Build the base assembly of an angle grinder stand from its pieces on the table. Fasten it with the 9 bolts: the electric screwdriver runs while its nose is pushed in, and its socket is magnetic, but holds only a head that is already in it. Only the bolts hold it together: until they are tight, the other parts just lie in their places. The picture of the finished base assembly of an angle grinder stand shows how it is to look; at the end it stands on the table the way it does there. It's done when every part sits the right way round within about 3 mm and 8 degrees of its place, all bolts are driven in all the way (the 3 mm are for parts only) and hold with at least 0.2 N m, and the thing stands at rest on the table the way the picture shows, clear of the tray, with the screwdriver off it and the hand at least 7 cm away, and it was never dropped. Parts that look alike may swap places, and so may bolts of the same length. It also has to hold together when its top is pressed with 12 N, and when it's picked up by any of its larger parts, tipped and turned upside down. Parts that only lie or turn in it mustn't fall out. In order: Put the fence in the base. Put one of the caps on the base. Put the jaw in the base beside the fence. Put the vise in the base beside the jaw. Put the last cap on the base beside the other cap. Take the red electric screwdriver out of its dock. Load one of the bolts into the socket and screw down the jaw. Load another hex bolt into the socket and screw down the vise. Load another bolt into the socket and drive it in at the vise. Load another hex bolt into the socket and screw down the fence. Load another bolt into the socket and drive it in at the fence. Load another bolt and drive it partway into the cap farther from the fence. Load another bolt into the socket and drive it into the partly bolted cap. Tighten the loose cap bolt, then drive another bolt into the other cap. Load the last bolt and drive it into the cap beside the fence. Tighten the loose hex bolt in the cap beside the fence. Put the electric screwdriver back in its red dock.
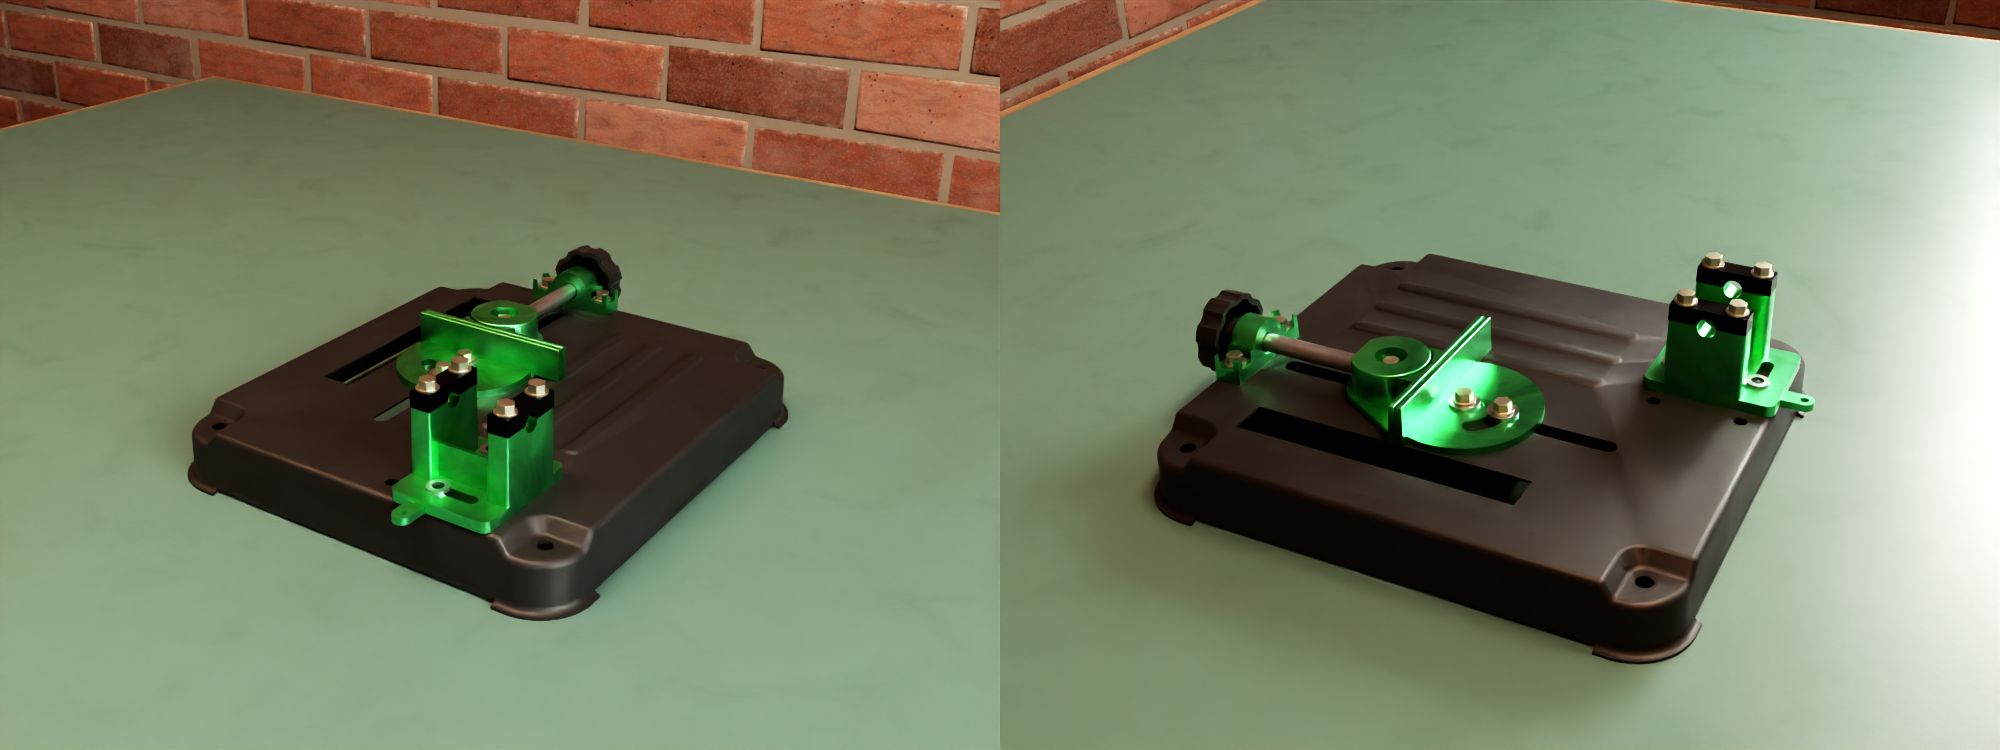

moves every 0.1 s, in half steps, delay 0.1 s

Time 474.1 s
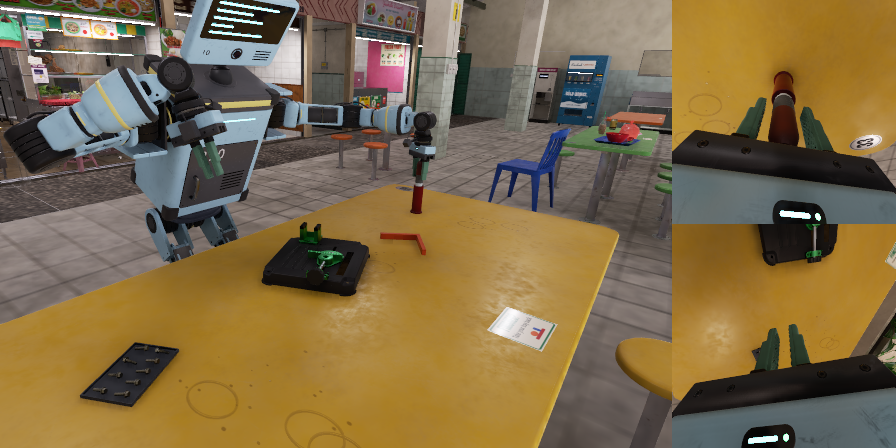C520 R434558473533594489593466487015e349541462 L583598646500600500462500593049e515545681

L500500500500500500460
L500500500500500500460
L500500500500500500460
hold
hold
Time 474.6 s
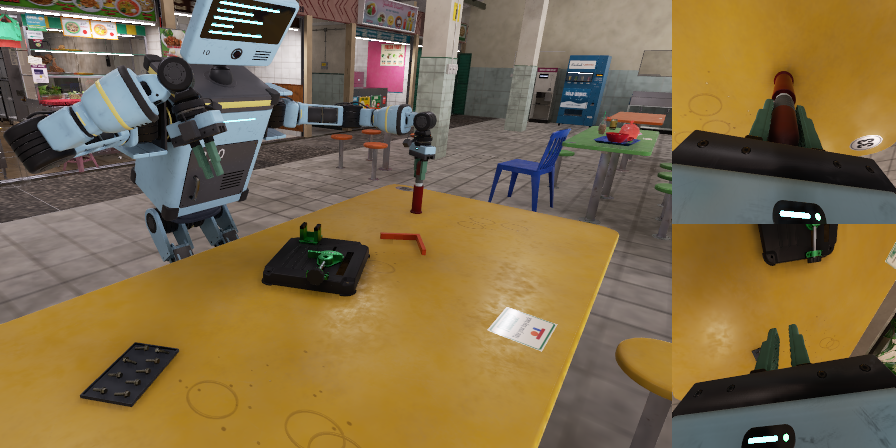C520 R434558473533594489593466487015e349541462 L583599646500600500462500593030e515545681

L500496500
L498492499
L498480499
L498466499
L500452500
L499444502
L500436500
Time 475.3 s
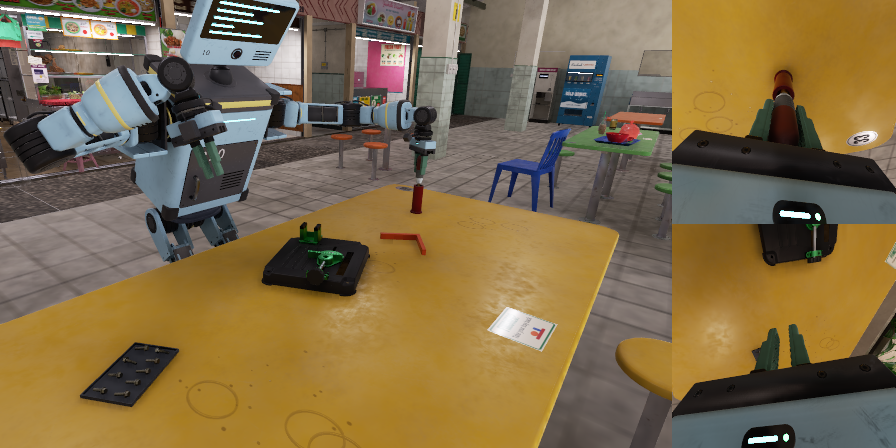C520 R434558473533594489593466487015e349541462 L583590646500600500462500593030e515542681

L500434500e503476495
L500432500
L501430503
L502432501
L500442500
